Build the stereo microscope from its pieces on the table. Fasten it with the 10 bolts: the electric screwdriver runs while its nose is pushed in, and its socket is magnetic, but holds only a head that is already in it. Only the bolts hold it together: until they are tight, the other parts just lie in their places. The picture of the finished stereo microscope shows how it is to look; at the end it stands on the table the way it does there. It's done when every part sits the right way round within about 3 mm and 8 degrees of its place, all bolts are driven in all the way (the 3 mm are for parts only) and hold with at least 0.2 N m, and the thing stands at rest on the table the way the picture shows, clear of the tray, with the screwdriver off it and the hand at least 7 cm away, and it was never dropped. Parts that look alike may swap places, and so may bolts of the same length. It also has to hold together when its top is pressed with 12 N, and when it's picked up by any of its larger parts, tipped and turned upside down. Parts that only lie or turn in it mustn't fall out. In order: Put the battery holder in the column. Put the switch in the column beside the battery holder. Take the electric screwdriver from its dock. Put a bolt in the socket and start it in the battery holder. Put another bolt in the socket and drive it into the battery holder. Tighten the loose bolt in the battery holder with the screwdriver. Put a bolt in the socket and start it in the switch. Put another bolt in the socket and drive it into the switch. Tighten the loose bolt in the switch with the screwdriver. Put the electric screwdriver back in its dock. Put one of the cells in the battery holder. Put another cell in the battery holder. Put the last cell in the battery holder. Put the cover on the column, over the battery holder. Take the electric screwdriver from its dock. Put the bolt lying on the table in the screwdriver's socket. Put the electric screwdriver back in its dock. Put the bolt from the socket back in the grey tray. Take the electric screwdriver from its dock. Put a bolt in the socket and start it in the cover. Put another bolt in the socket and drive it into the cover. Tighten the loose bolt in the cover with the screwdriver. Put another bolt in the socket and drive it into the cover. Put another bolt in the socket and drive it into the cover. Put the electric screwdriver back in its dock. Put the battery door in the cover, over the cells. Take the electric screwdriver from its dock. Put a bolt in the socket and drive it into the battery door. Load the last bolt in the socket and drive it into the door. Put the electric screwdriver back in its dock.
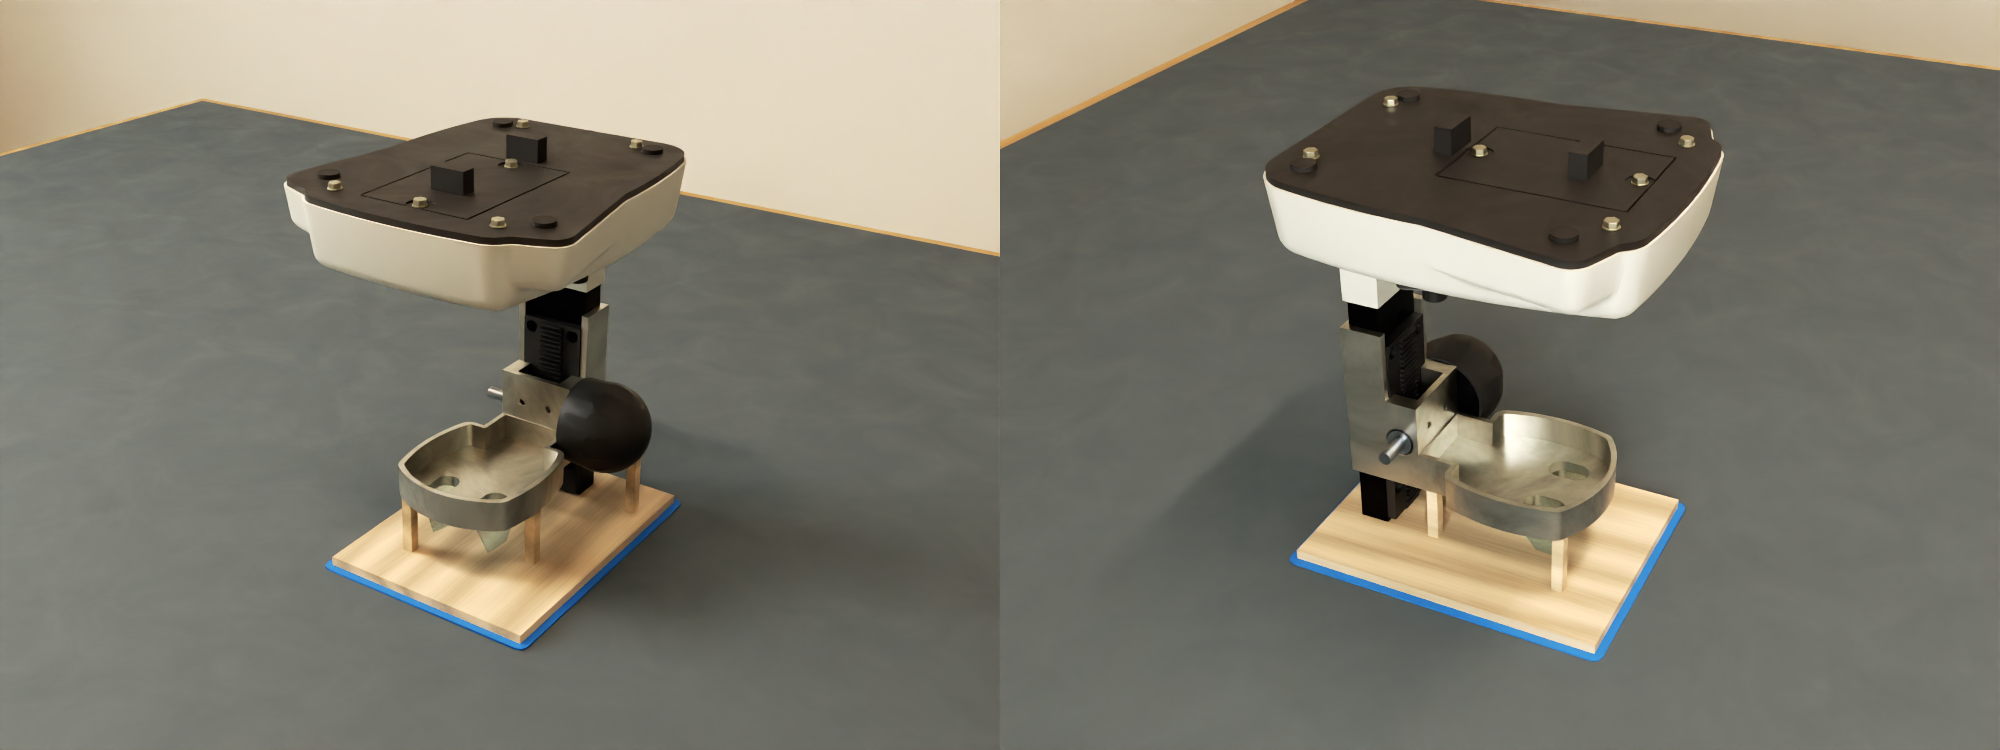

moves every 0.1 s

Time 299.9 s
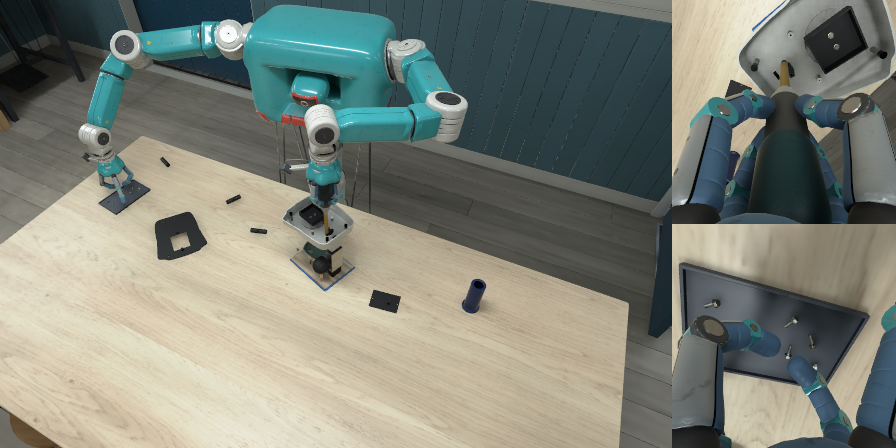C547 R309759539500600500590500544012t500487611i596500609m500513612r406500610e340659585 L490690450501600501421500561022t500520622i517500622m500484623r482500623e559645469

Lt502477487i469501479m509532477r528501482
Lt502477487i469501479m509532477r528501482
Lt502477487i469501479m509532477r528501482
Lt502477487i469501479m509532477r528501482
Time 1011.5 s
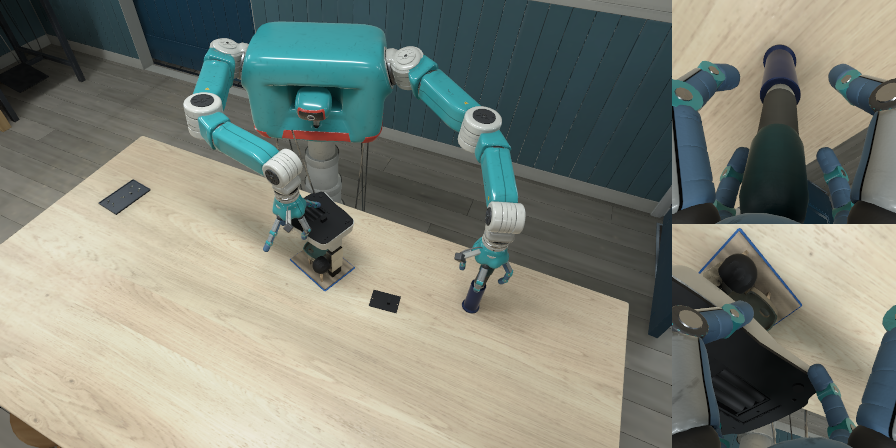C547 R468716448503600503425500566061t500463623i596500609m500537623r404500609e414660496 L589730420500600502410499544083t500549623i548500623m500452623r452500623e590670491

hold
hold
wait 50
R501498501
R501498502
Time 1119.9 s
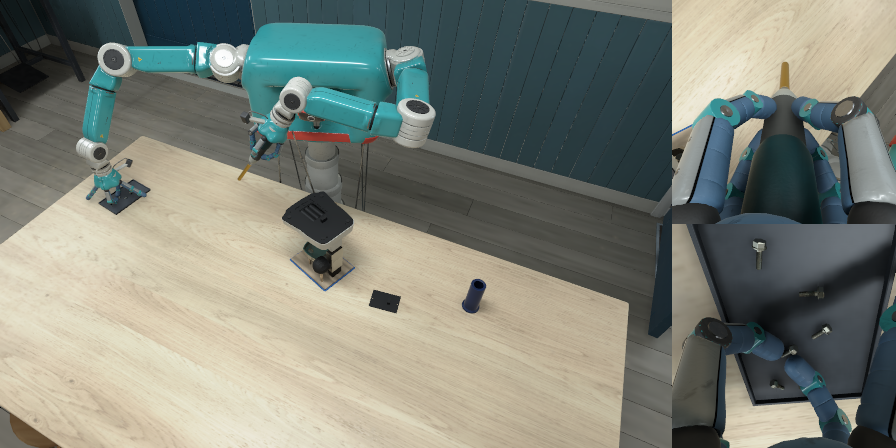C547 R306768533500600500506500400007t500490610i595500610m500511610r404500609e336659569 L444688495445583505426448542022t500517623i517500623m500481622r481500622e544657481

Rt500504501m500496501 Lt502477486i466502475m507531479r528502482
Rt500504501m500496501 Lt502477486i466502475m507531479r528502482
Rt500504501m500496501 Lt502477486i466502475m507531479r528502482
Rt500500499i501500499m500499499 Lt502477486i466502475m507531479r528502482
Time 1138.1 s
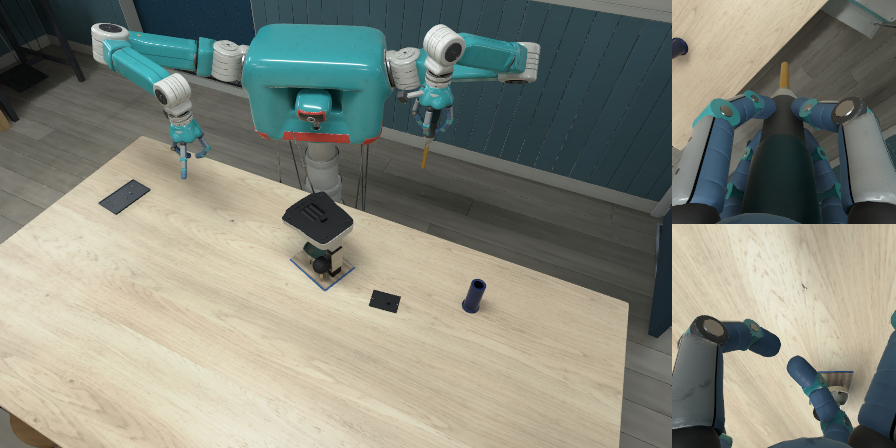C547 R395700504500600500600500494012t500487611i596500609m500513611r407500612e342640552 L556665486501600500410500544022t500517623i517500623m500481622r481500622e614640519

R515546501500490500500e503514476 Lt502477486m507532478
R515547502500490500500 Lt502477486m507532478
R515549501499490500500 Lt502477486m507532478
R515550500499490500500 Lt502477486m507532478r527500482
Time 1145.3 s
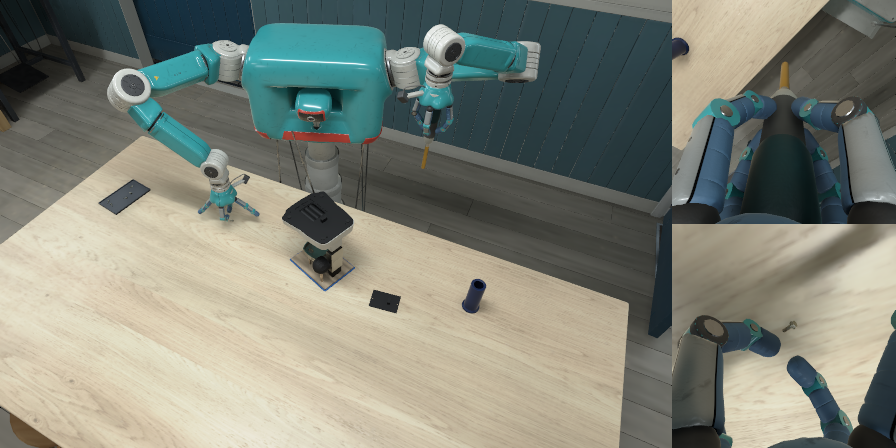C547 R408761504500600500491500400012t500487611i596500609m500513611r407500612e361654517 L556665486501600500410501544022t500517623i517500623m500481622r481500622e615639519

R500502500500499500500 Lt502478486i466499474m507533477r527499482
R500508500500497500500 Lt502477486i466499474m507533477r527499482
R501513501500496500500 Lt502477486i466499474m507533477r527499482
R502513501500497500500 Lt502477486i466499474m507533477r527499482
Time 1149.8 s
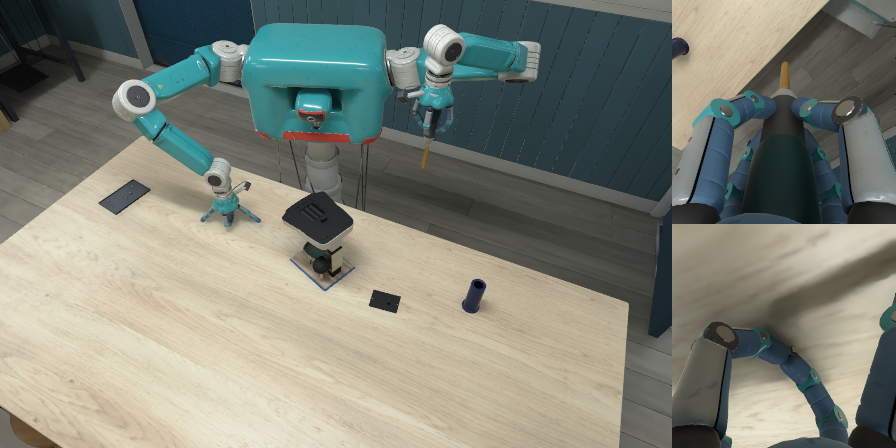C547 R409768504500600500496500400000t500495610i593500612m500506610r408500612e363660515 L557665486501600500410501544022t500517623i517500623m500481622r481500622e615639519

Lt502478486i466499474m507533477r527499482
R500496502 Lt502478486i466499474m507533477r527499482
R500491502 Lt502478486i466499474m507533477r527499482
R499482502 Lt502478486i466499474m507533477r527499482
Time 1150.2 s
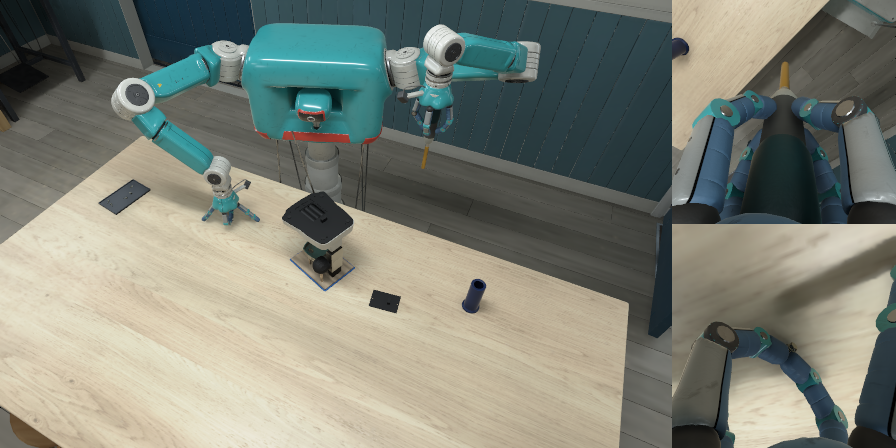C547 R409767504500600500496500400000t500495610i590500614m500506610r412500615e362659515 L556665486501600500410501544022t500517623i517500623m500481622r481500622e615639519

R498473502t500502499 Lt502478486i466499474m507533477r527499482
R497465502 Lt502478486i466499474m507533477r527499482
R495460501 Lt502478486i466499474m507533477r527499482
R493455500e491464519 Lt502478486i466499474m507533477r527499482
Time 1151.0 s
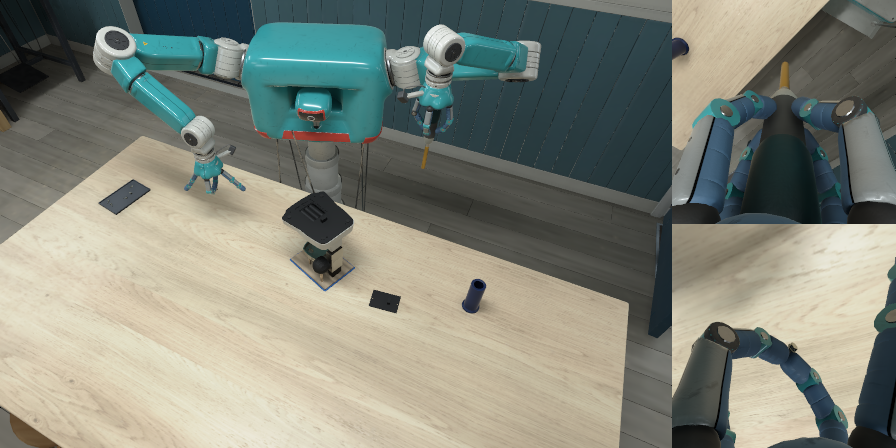C547 R403729504500600500496500400000t500495610i588500615m500506610r414500617e353634533 L556665486501600500410501544022t500517623i517500623m500481622r481500622e615639519

R485445503 Lt502478486i466499474m507533477r527499482
R484446503e489483541 Lt502478486i466499474m507533477r527499482
R485447503 Lt502478487i466499475m507533477r527499483
R487448501 Lt502478487i466499475m507533477r527499483
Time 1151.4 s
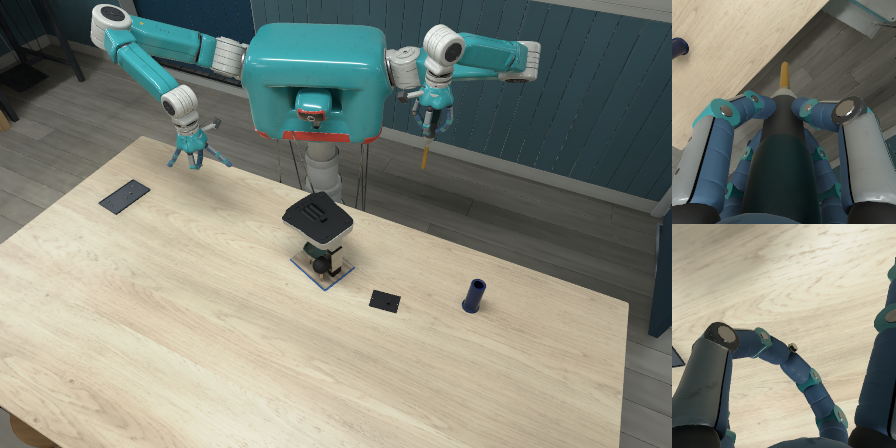C547 R396706505500600500496500400000t500495610i588500615m500506610r414500617e348627551 L556665486501600500410501544022t500517623i517500623m500481622r481500622e615639519

R487451500 Lt502478486i466499474m507533477r527499482
R490463500 Lt502478486i466499474m507533477r527499482
R494476501 Lt502478487i466499475m507533477r527499483
R497487501 Lt502478487i466499475m507533477r527499483
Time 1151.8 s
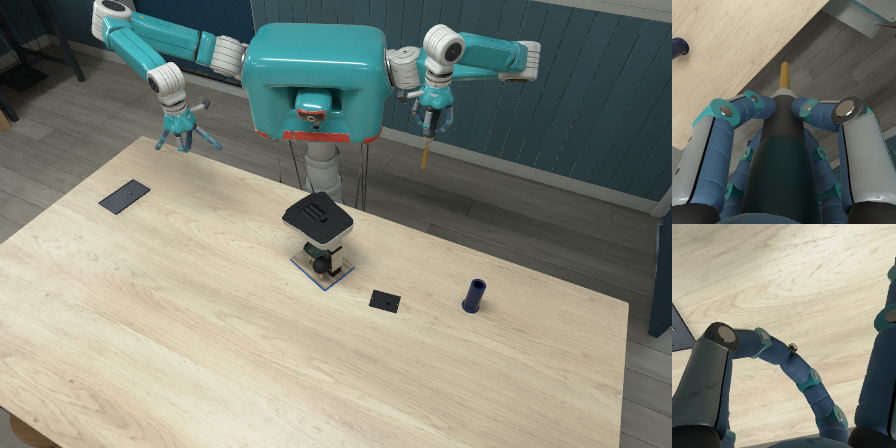C547 R393693505500600500496500400000t500495610i588500615m500506610r414500617e346627559 L556665486501600500410501544022t500517623i517500623m500481622r481500622e615639519

Lt502478487i466499475m507533477r527499483
Lt502478486i466499474m507533477r527499482
Lt502478486i466499474m507533477r527499482
Lt502478487i466499475m507533477r527499483
R499499501 L499497500t502478487i466499475m507533477r527499483 B501500495
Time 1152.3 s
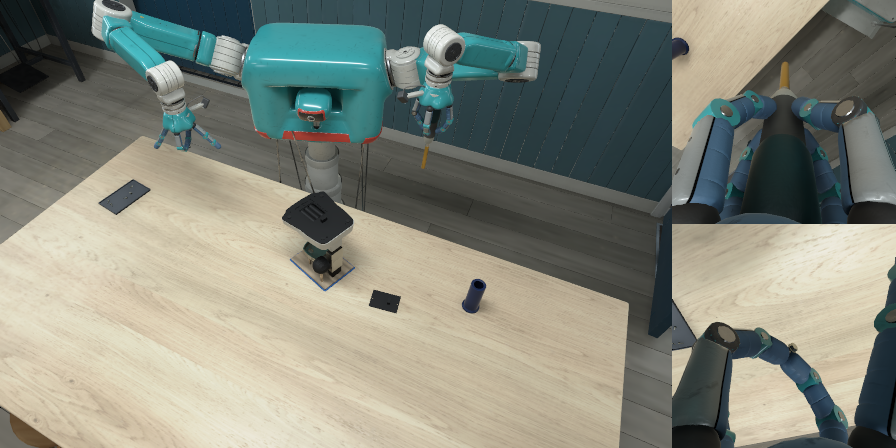C547 R392692505500600500496500400000t500495610i588500615m500506610r413500616e346627559 L556665486501600500410501544022t500517623i517500623m500481622r481500622e615639519

R496499506500502500500 L495497497500502500500t502478487i466499475m507533477r527499483 B502500481
R490499514500504500500 L487498491500504500500t502478486i466499474m507533477r527499482 B504500462
R485498521500506500500 L479498488500506500500t502478487i466499475m507533477r527499483 B505499450
R485499520500506500500 L477498488500506500500t502478486i466499475m507533477r527499482 B505498447
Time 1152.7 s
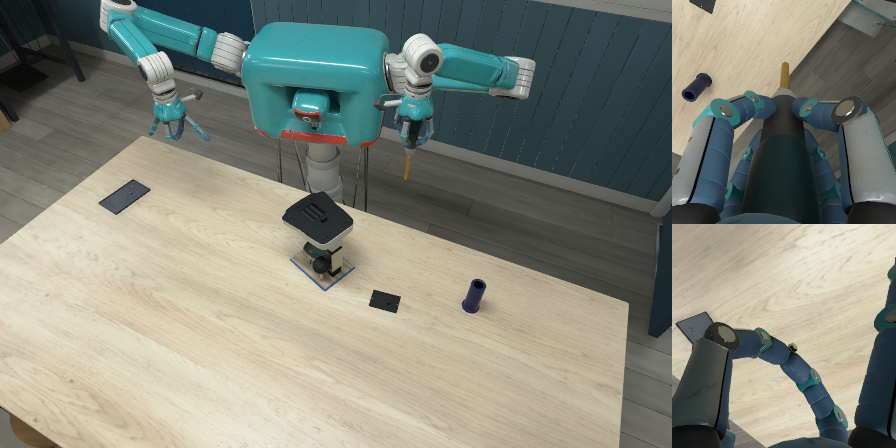C547 R381692521500600500478500402000t500495610i588500615m500506610r413500616e343630577 L540665473500600500419500559022t500517623i517500623m500481622r481500622e605640500

R491499513 L485498493t502478486i466499475m507533477r527499482 B505496452
R499498502500500500500 L498497501499500500500t502478487i466499475m507533477r527499483 B504494468
R504498488500496500500m500496498 L511498508499497500500t502478487i466499475m507533477r527499483 B502493489
R508498479500494501500 L521498513500494500500t502478486i466499474m507533476r527499482
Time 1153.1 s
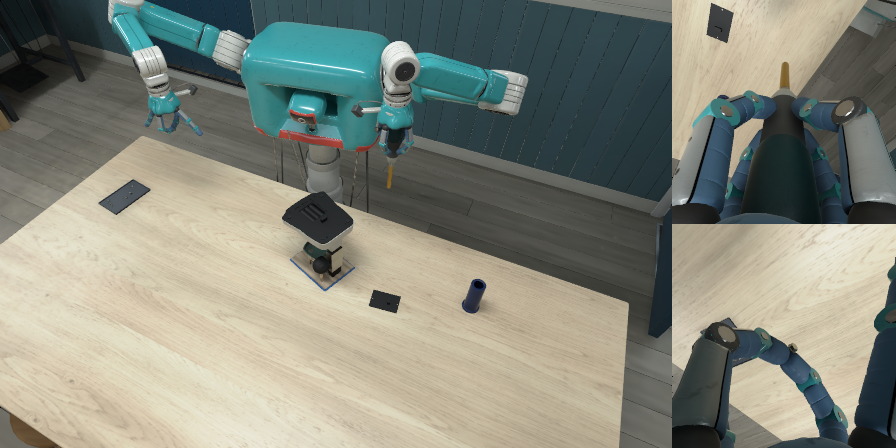C547 R377693525500600500472500404000t500495610i588500615m500506611r413500616e345631591 L532665468501600500423501564022t500517623i517500623m500481622r481500622e596640485

R508498482500495501500e505485476 L520497513500494500500t502478486i466499474m507533476r527499482
R505498489500497500500 L511497508500496500500t502478487i466499475m507533477r527499483
R501498495500498499500 L504497503t502478487i466499475m507533477r527499483
R500499499 Lt502478487i466499475m507533477r527499483
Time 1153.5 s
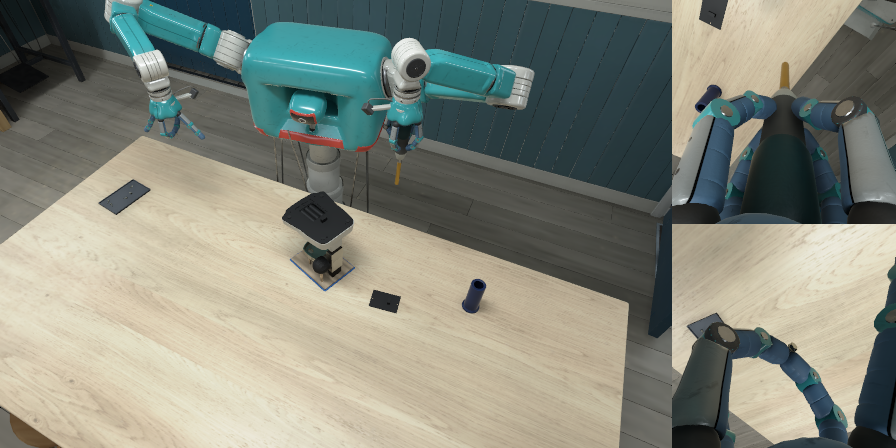C547 R379692521500600500477500403000t500495611i588500615m500506611r413500616e346627584 L537665470501600500420501560022t500517623i517500623m500481622r481500622e601639489

R501498500 Lt502478486i466499474m507533476r527499482
L501498502t502478486i466499474m507533476r527499482
Lt502478487i466499475m507533477r527499483
Lt502478487i466499475m507533477r527499482
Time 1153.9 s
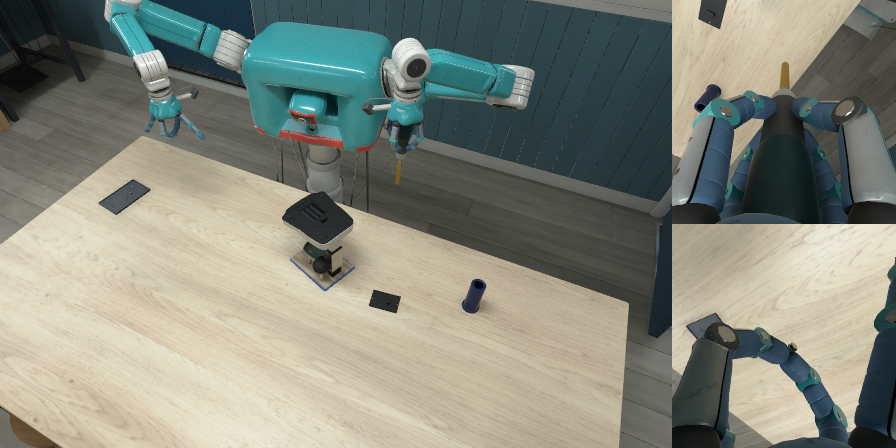C547 R380692521500600500477500403000t500495611i588500615m500506611r413500616e346627584 L537665471501600500420501560022t500517623i517500623m500481622r481500622e601639490

R500499501 Lt502478487i466499475m507533477r527499483 B500500500
Lt502478486i466499474m507533476r527499482
L500498500t502478486i466499474m507533476r527499482
Lt502478487i466499475m507533477r527499483
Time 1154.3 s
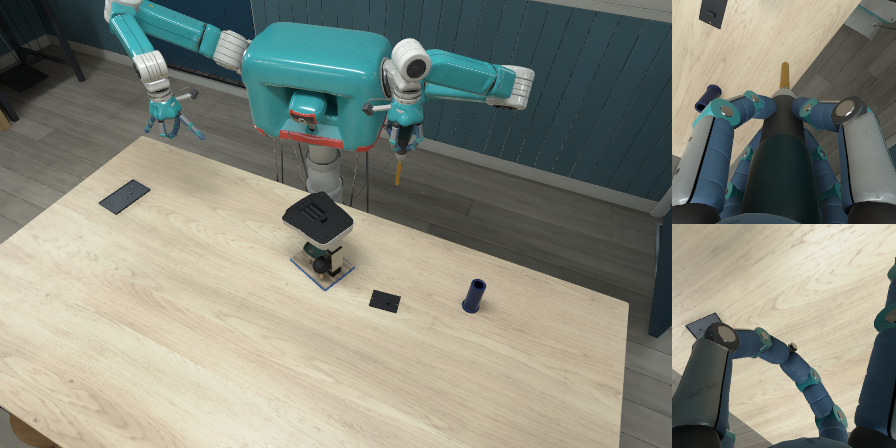C547 R379693520500600500477500403000t500495611i588500615m500506611r413500616e346627584 L537665470501600500420501560022t500517623i517500623m500481622r481500622e601639490

Lt502478487i466499475m507533477r527499482
Lt502478487i466499475m507533477r527499483
Lt502478486i466499474m507533476r527499482
Lt502478486i466499474m507533476r527499482
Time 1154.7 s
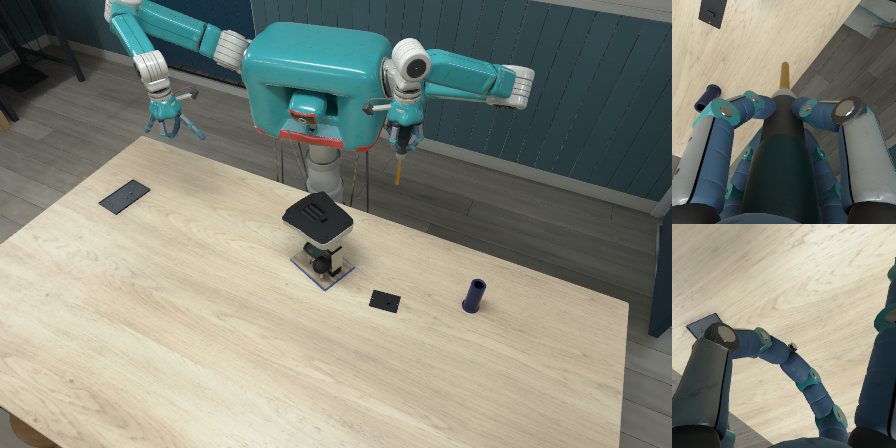C547 R379693521500600500477500403000t500495611i588500615m500506611r413500616e346627584 L537665471501600500420501560022t500517623i517500623m500481622r481500622e601639490

Lt502478487i466499475m507533477r527499483
Lt502478487i466499475m507533477r527499482
Lt502478487i466499475m507533477r527499483
Lt502478486i466499474m507533476r527499482
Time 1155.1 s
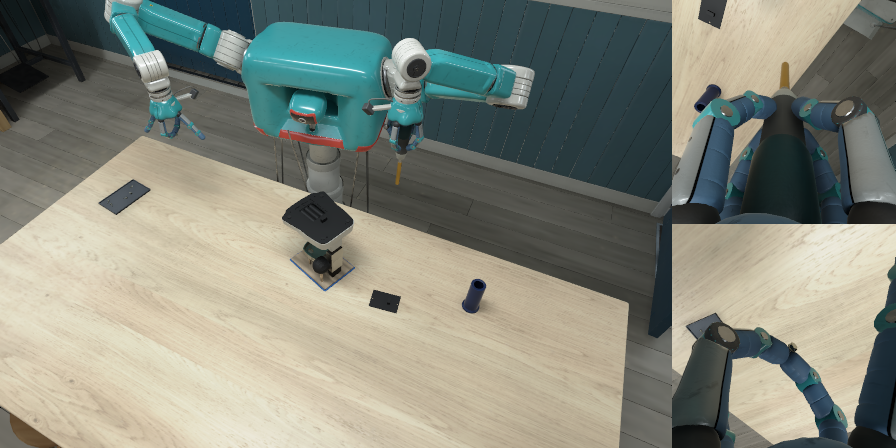C547 R380692521500600500477500403000t500495611i588500615m500506611r413500616e346627584 L537665471501600500420501560022t500517623i517500623m500481622r481500622e601639490

Lt502478486i466499474m507533476r527499482
Lt502478487i466499475m507533477r527499483
Lt502478487i466499475m507533477r527499482
Lt502478487i466499475m507533477r527499483
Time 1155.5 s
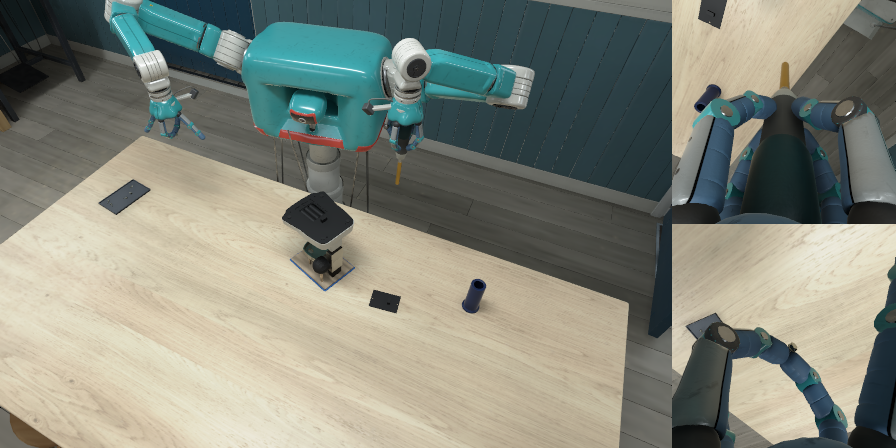C547 R380692521500600500477500403000t500495611i588500615m500506611r413500616e346627584 L537665471501600500420501560022t500517623i517500623m500481622r481500622e601639490

Lt502478486i466499474m507533476r527499482
Lt502478486i466499474m507533476r527499482
Lt502478487i466499475m507533477r527498483
Lt502478487i466499475m507533477r527498482
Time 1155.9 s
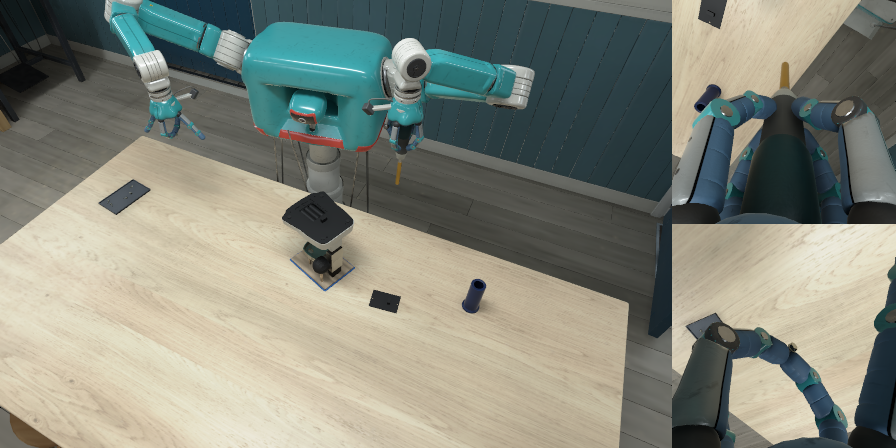C547 R380692521500600500477500403000t500495611i588500615m500506611r413500616e346627584 L537665471501600500420501560022t500517623i517500623m500481622r481500622e601639490

Lt502478487i466499475m507533477r527498482
Lt502478486i466499474m507533476r527498482
Lt502478486i466499474m507533476r527498482
Lt502478487i466499475m507533477r527498483
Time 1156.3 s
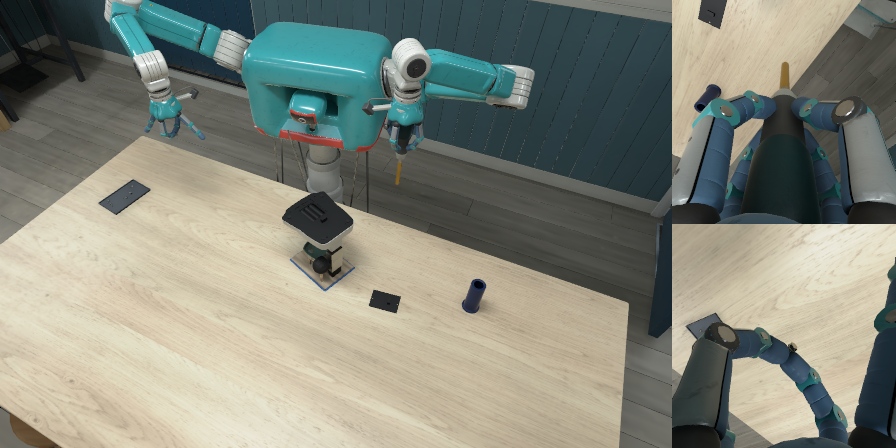C547 R380692521500600500477500403000t500495611i588500615m500506611r413500616e346627584 L537665471501600500420501560022t500517623i517500623m500481622r481500622e601639490

Lt502478487i466499475m507533477r527498482
Lt502478487i466499475m507533477r527498482
Lt502478486i466499474m507533476r527498482
Lt502478486i466499474m507533476r527498482
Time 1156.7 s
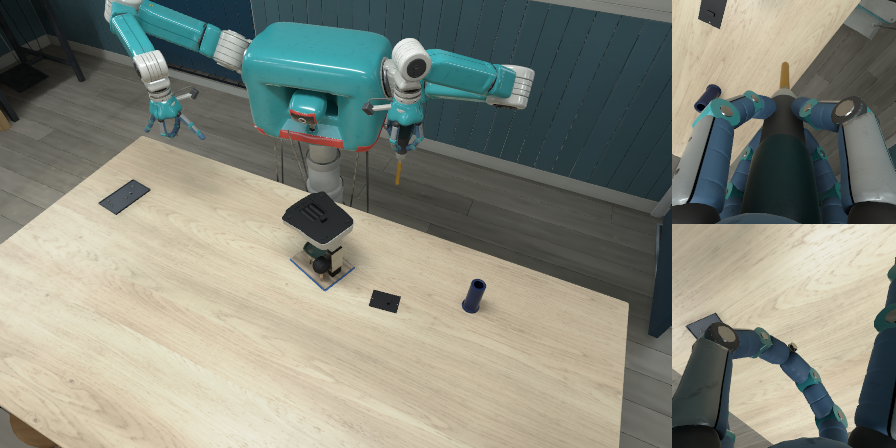C547 R380692521500600500477500403000t500495611i588500615m500506611r413500616e346627584 L537665471501600500420501560022t500517623i517500623m500481622r481500622e601639490

Rt500503498m500495496 Lt502478487i466499475m507533477r527498483
Rt500506496m500491493 Lt502478487i466499475m507533477r527498482
R500497501t500509493i498500501m500487489r499500500 Lt502478487i466499475m507533477r527498482
R500495501i497500502r501500500 Lt502478486i466499474m507533476r527498482
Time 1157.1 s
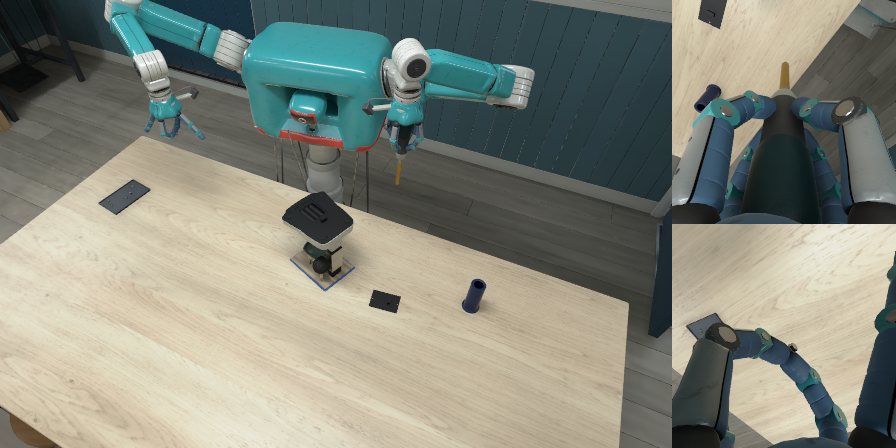C547 R379692521500600500477500403000t500496611i587500616m500506611r413500616e346627584 L537665471501600500420501560022t500517623i517500623m500481622r481500622e601639490

R499492500i496500502m500486488r501500501 Lt502478486i466499474m507533476r527498482
R500488500i495500503r503500502 Lt502478487i466499475m507533477r527498483
R503486500500500499500i495500503r505500503 Lt502478487i466499475m507533477r527498482
R512493495498499495500i494500503r503500502 Lt502478487i466499475m507533477r527498482
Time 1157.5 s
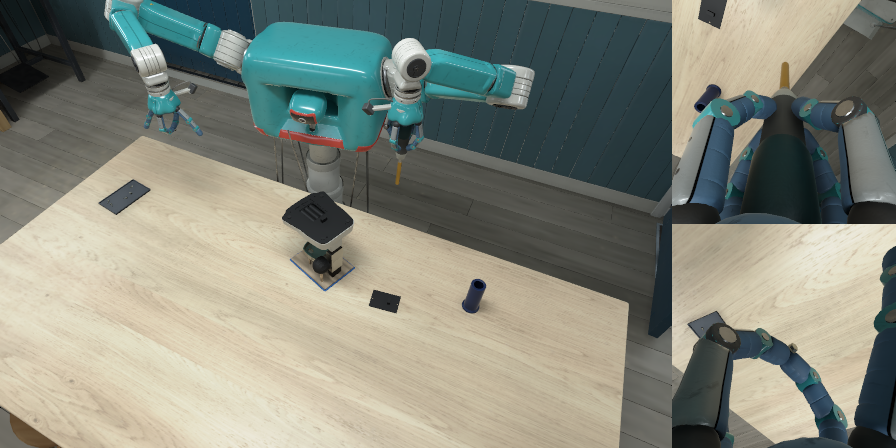C547 R380688520501600500477500403000t500496610i582500619m500506611r417500618e347626584 L537665471501600500420501560022t500517623i517500623m500481622r481500622e601639490

R522504489497498490500r502500501 Lt502478486i466499474m507533476r527498482
R531515484496498487500r502500501 Lt502478486i466499474m507533476r527498482
R536522482494498485500i496500502 Lt502478487i466499475m507533477r527498483
R539525482494498483500r502500501e501502479 Lt502478487i466499475m507533477r527498482
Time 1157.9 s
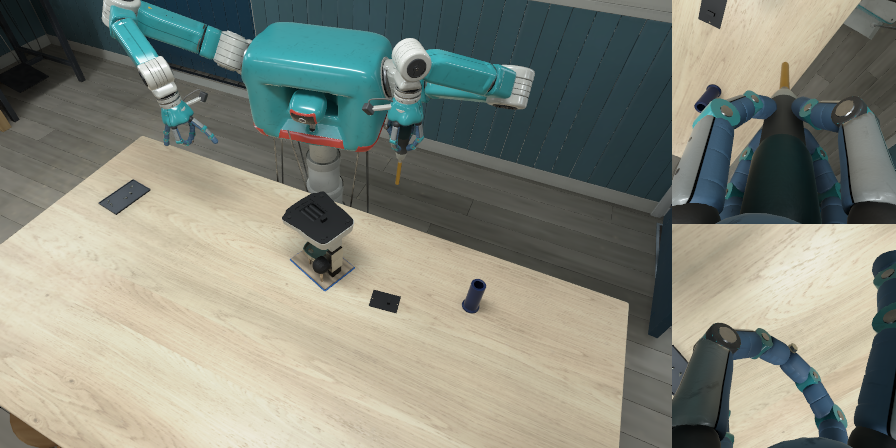C547 R395696513521597493480498402000t500496610i577500621m500505611r419500620e347626578 L537665471501600500420501560022t500517623i517500623m500481622r481500622e601639490

R538526482494498482500r502500501 Lt502478487i466499475m507533477r527498483
R538527482493498483500r502500501 Lt502478486i466499474m507533476r527498482
R538527482492497483500t500506495i501500500m500490492 Lt502478486i466498474m507533476r527498482
R538526482493498483500t500503498i503500498m500494496r500500499 Lt502478487i466498475m507533477r527498483
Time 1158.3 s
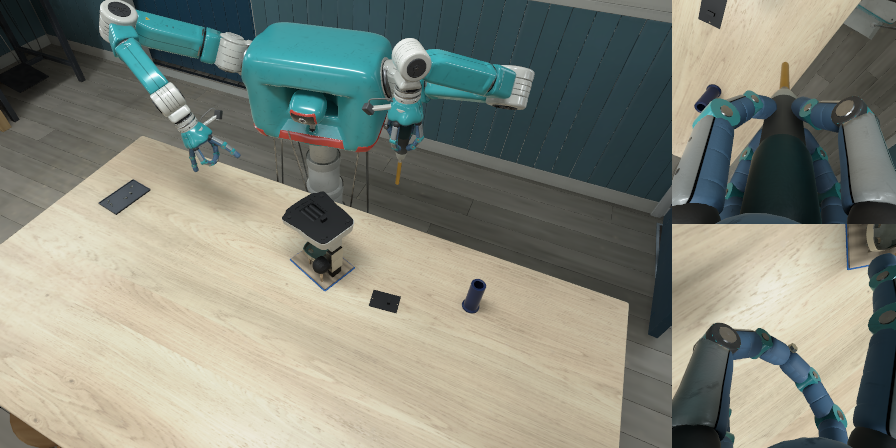C547 R412708505545588486483494402000t500496610i576500622m500505610r421500620e347630566 L537665471501600500420501560022t500517623i516500623m500481622r481500622e601640490

R539526481493498483500i507500496m500495496r497500498e502520466 Lt502478487i466498475m507533477r527498482
R539527482492498483500i508500495r494500496 Lt502478487i466498475m507533477r527498483
R538527483492498484500i508500495m500495496r493500496 Lt502478486i466498474m507533476r527498482
R537526481492498484500i506500496r494500497 Lt502478486i466498474m507533476r527498482
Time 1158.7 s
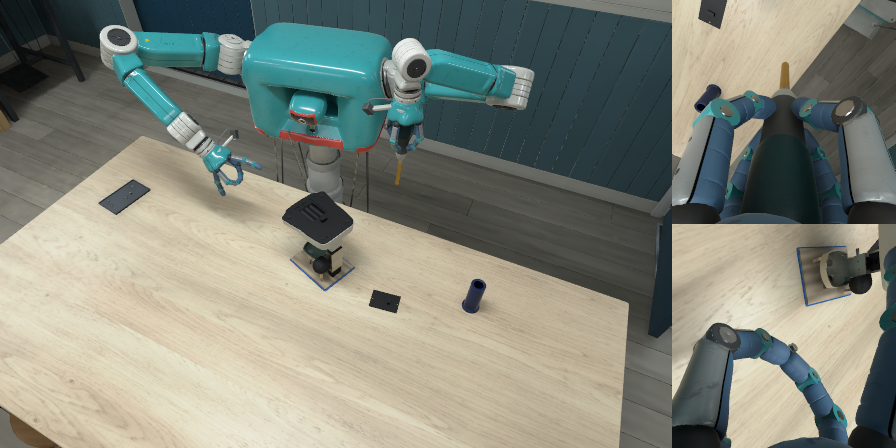C547 R429719496566573480483488402000t500496611i584500617m500505611r415500617e348641551 L537665471501600500420501560022t500517623i516500623m500481622r481500622e601640490

R536525479492499484500i505500497r496500498 Lt502478487i466498475m507533477r527498483
R530521483494499486500 Lt502478487i466498475m507533477r527498482
R522516489495499490500r499500499e501547492 Lt502478487i466498475m507533477r527498483
R512508495497500495500 Lt502478486i466498474m507533476r527498482
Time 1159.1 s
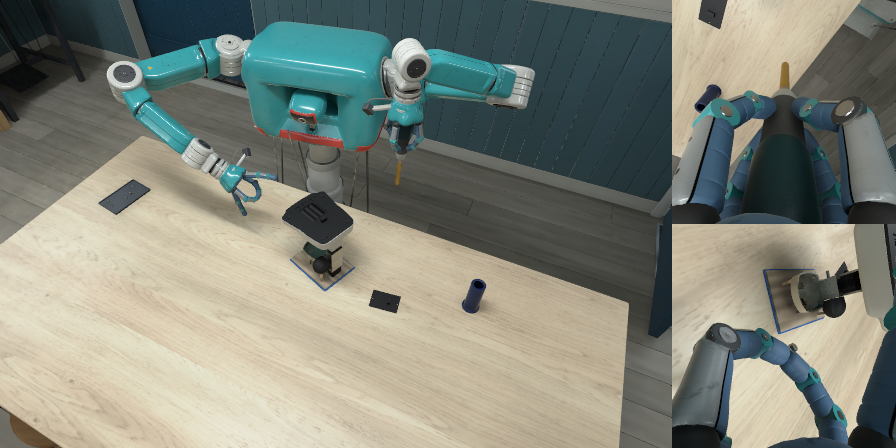C547 R441728490578558476482484403000t500496611i588500615m500505611r413500615e349663543 L537665470501600500420501560022t500517623i517500623m500481622r481500622e601639490

R504501499 Lt502478486i466498474m507533476r527498482
Lt502478487i466498475m507533477r527498482
Lt502478487i466498475m507533477r527498482
Lt502478487i466498475m507533477r527498483
Lt502478486i466498474m507533476r527498482
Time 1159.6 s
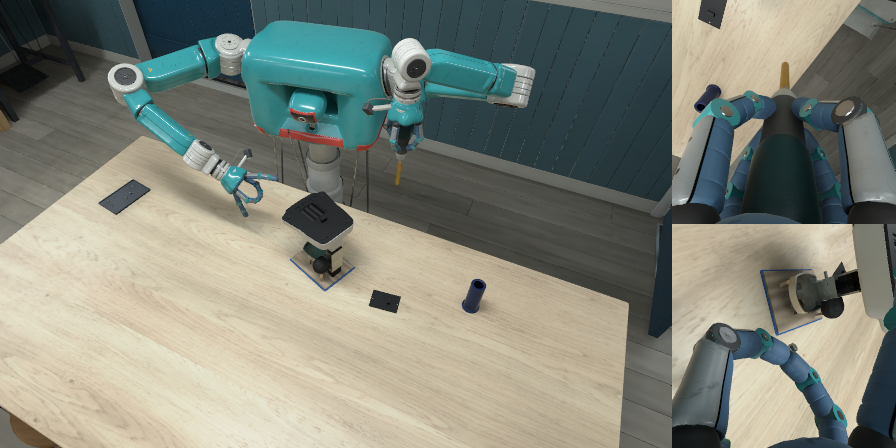C547 R441728489578558476482483403000t500496611i588500615m500505611r412500615e349665543 L537665471501600500420501560022t500517623i517500623m500481622r481500622e601639490

L498498502t502478486i466498474m507533476r527498482
Ri501500500r499500499 L488501503501500503500t502478487i466498475m507533477r527498483
Ri501500499 L475504504502500507500t502478487i466498475m507533477r527498482
Ri501500499 L461506506503500510500t502478487i466498475m507533477r527498483
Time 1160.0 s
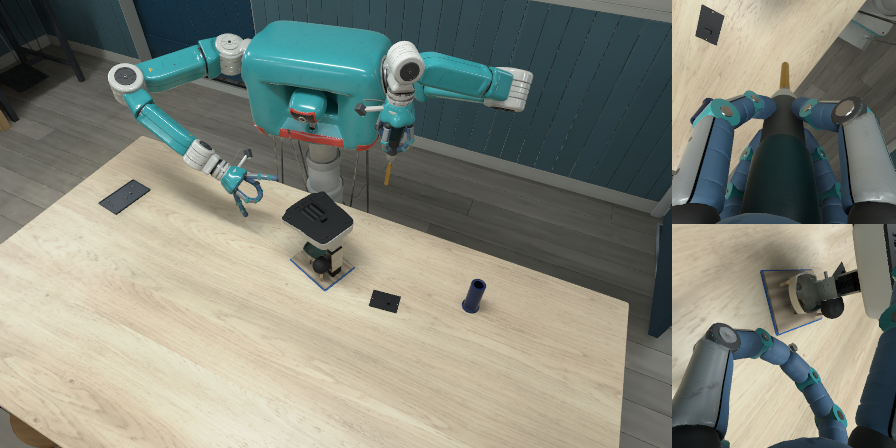C547 R441728489578558476482483403000t500496611i589500614m500505611r411500614e349665543 L531666471496600501420496560022t500517623i516500623m500481622r481500622e599640488

Rr499500499 L451508509504500513500t502478486i466498474m507533476r527498482
L447509509504500514500t502478487i466498475m507533476r527498482
L448509509504500514500t502478487i466498475m507533476r527498482
L448511509504500514500t502478487i466498475m507533476r527498482e477511482
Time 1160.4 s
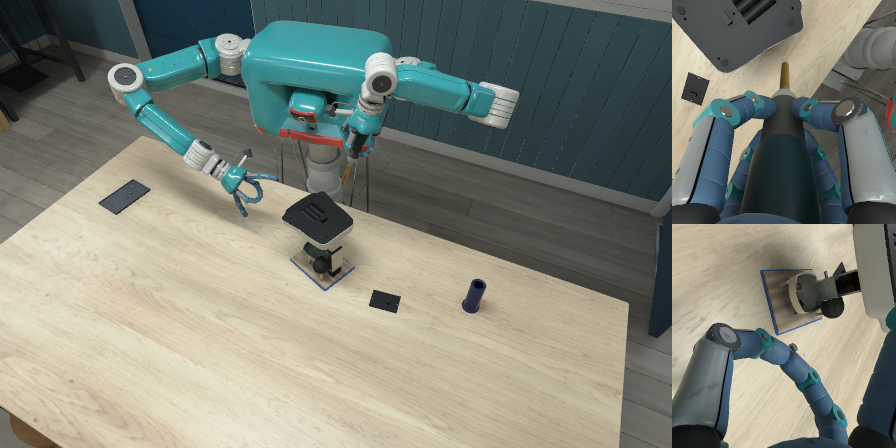C547 R441728489578558476482483403000t500496611i590500614m500505611r411500614e349665543 L506672475475596508424475560022t500517623i516500623m500481622r481500622e589644478

L447511509504500515500t502478487i466498475m507533477r527498483
L447510510504500515500t502478487i466498475m507533476r527498482
L448510510505500514500t502478487i466498475m507533476r527498482
L450511509504499513500t502478487i466498475m507533476r527498482
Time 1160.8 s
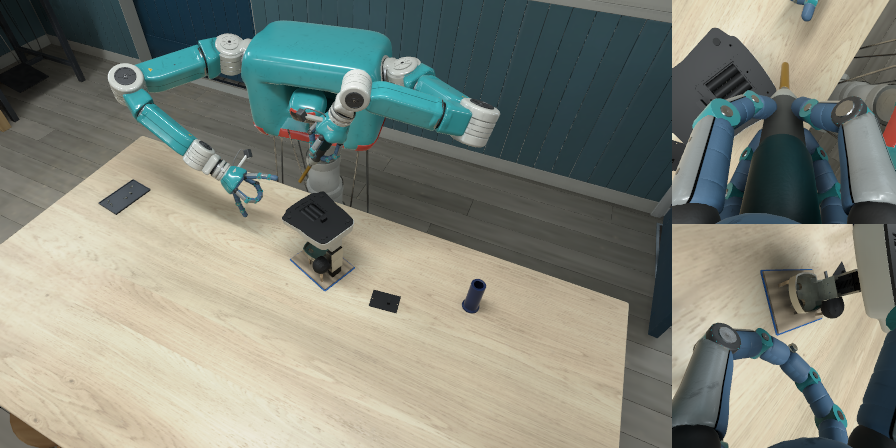C547 R441728489578558476482483403000t500496611i590500614m500505611r410500613e349664543 L486677479457590513430458558022t500517623i516500623m500481622r481500622e578650471

L453514509503499512500t502478487i466498475m507533476r527498482
L461522509502500508500t502478487i466498475m507533476r527498482
L470528507t502478487i466498475m507533476r527498482
L477528505t502478487i466498475m507533476r527498482e482513495
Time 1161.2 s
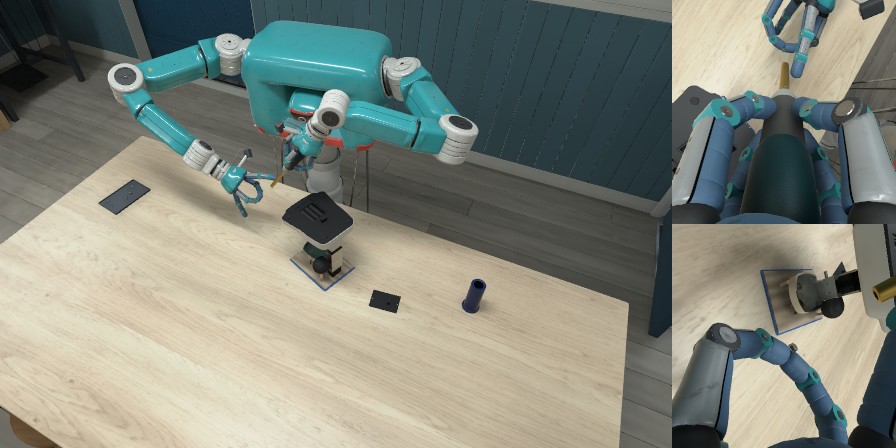C547 R441728489578558476482483403000t500496611i590500614m500505611r410500613e349664543 L468686482448584516435448556022t500517623i516500623m500481622r481500622e566659466

L482524506t502478487i466498475m507533476r527498482
L488515505t502478487i466498475m507533476r527498482
L494509503t502478487i466498475m507533476r527498482
L497501500t502478487i466498475m507533476r527498482
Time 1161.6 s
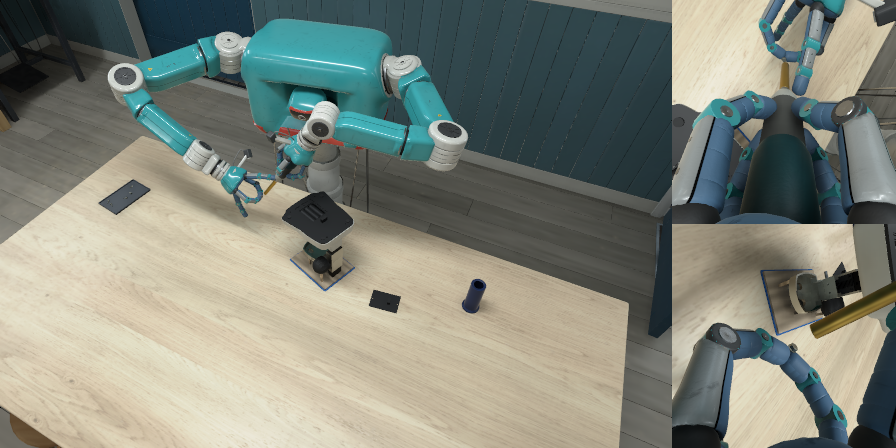C547 R441728489578558476482483403000t500496611i590500614m500505611r410500613e349664543 L462695483448584516435449556022t500517623i516500623m500481622r481500622e561662465

Lt502478487i466498475m507533476r527498482
Lt502478487i466498475m507533476r527498482
Lt502478487i466498475m507533476r527498482
Lt502478487i466498475m507533476r527498482
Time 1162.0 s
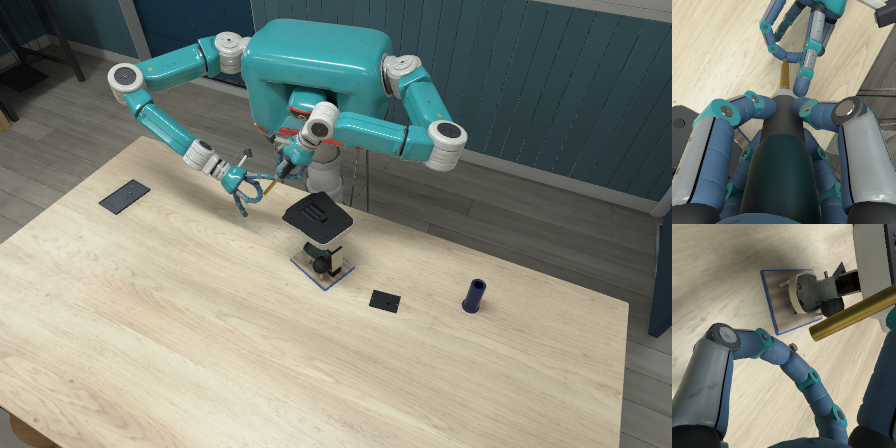C547 R441728489578558476482483403000t500496611i590500614m500505611r410500613e349664543 L462695483447584516435448556022t500517623i516500623m500481622r481500622e561663465

L501498501t502478487i466498475m507533476r527498482
Lt502478487i466498475m507533476r527498482
Lt502478487i466498475m507533476r527498482
Lt502478487i466498475m507533476r527498482
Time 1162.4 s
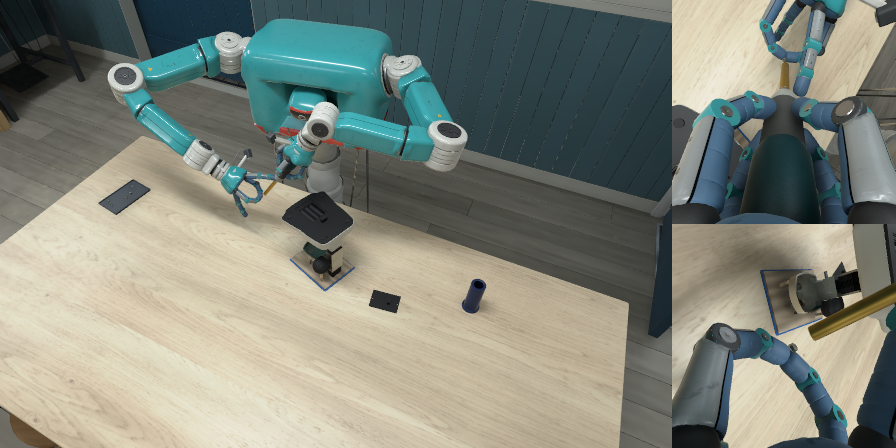C547 R441728489578558476482483403000t500496611i590500614m500505611r410500613e349664543 L462695483447584516435448556022t500517623i516500623m500481622r481500622e561663465

Lt502478487i466498475m507533476r527498482
Lt502478487i466498475m507533476r527498482
Lt502478487i466498475m507533476r527498482
Lt502478487i466498475m507533476r527498482
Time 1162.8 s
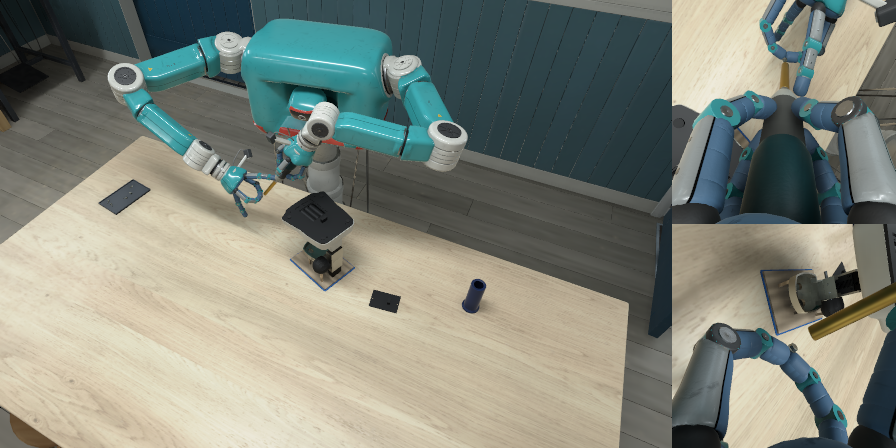C547 R441728489578558476482483403000t500496611i590500614m500505611r410500613e349664543 L462695483447584516435448556022t500517623i516500623m500481622r481500622e561663465

Lt502478487i466498475m507533476r527498482
Lt502478487i466498475m507533476r527498482
Lt502478487i466498475m507533476r527498482
Lt502478487i466498475m507533476r527498482
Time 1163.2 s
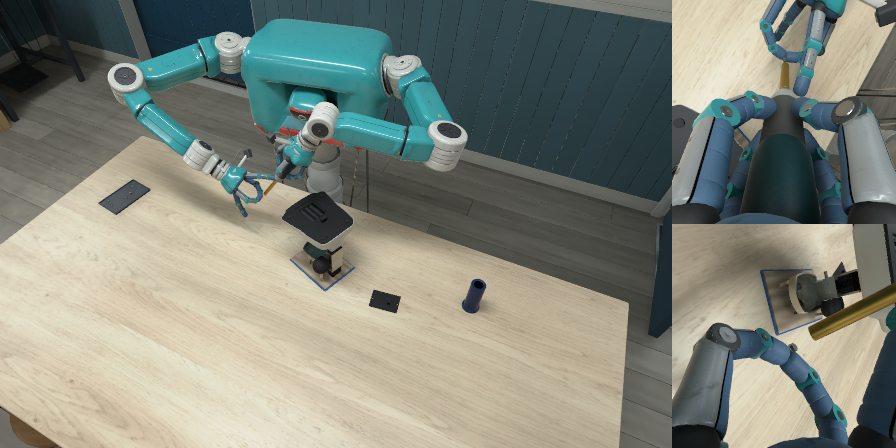C547 R441728489578558476482483403000t500496611i590500614m500505611r410500613e349664543 L462695483447584516435448556022t500517623i516500623m500481622r481500622e561663465

Lt502478487i466498475m507533476r527498482
Lt502478487i466498475m507533476r527498482
Lt502478487i466498475m507533476r527498482
Lt502478487i466498475m507533476r527498482
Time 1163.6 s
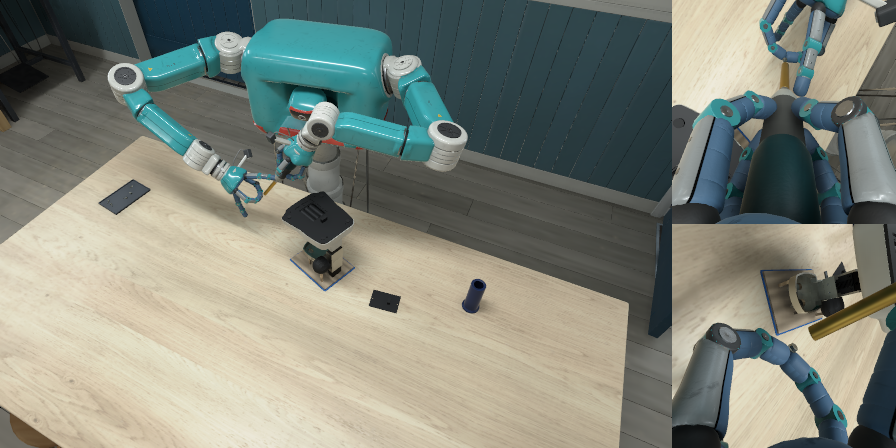C547 R441728489578558476482483403000t500496611i590500614m500505611r410500613e349664543 L462695483447584516435448556022t500517623i516500623m500481622r481500622e561663465

Lt502478487i466498475m507533476r527498482
Lt502478487i466498475m507533476r527498482
Lt502478487i466498475m507533476r527498482
Lt502478487i466498475m507533476r527498482
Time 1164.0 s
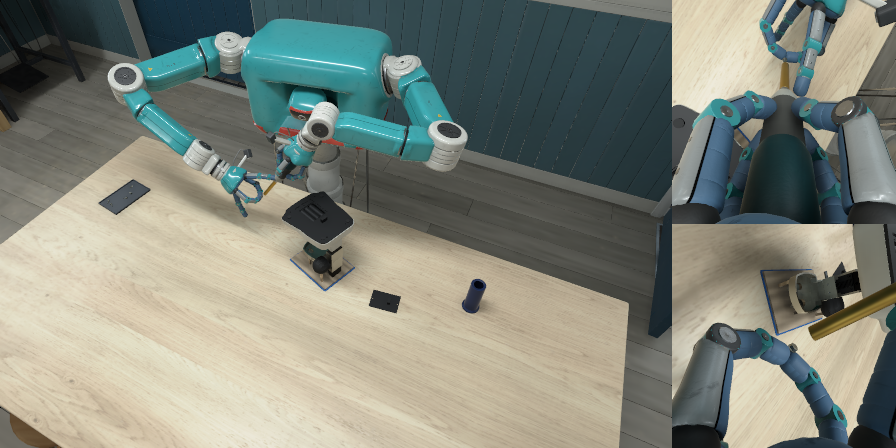C547 R441728489578558476482483403000t500496611i590500614m500505611r410500613e349664543 L462695483447584516435448556022t500517623i516500623m500481622r481500622e561663465

L499498501t502478487i466498475m507533476r527498482
L498499501t502478487i466498475m507533476r527498482
L497501502t502478487i466498475m507533476r527498482
L497501503t502478487i466498475m507533476r527498482
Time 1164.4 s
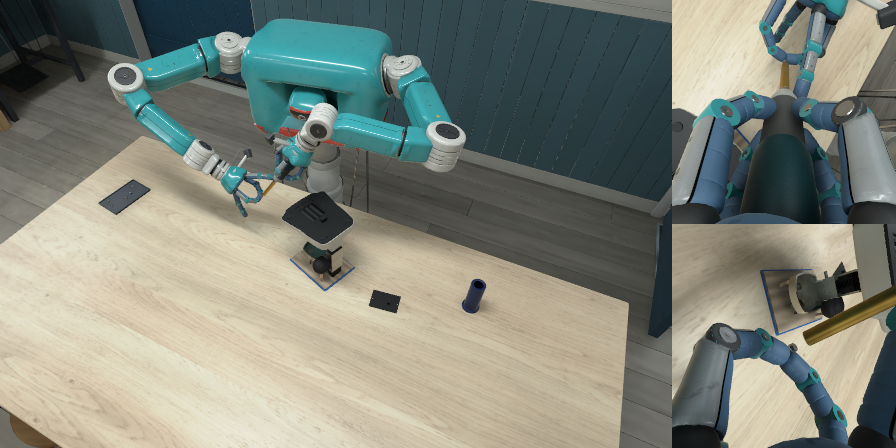C547 R441728489578558476482483403000t500496611i590500614m500505611r410500613e349664543 L461696483447584516435448556022t500517623i516500623m500481622r481500622e560663465

L497501502t502478487i466498475m507533476r527498482
L497501501t502478487i466498475m507533476r527498482
L498501502t502478487i466498475m507533476r527498482
L499500502t502478487i466498475m507533476r527498482
